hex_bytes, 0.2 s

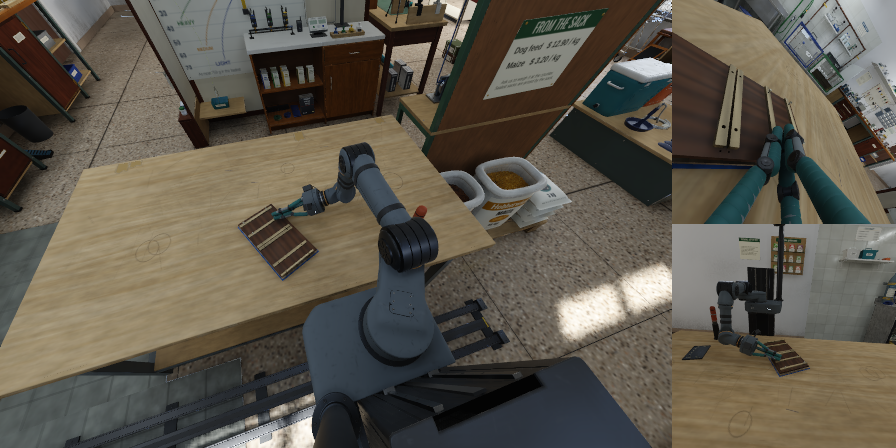R -247 743 547, -94 29 -17, -29 -96 -5, 4. Base. Camera 788, 0 83 56, 100 0 0

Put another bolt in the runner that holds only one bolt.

8027D080F800800800FF2800800800
